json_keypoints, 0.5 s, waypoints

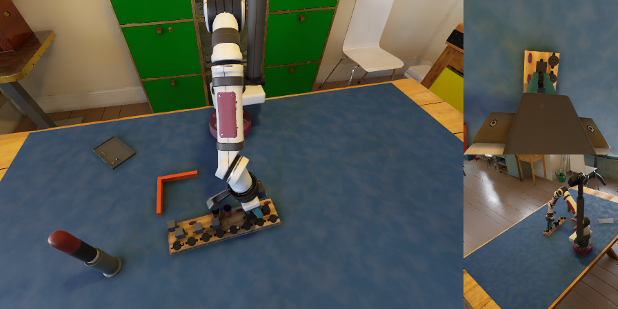R 400 11 38, -1 29 -96, 100 7 0, 10. Camera 654 -95 614, -63 9 -77, 18 98 -3
{"arm": {"points": [401.5, -23.5, 153.4, 384.8, 9.7, 38.3, 414.7, 11.7, 38.5]}}

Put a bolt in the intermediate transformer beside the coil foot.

{"arm": {"points": [403.7, -54.2, 193.6, 383.7, -19.5, 78.7, 424.6, -21.6, 78.2]}}
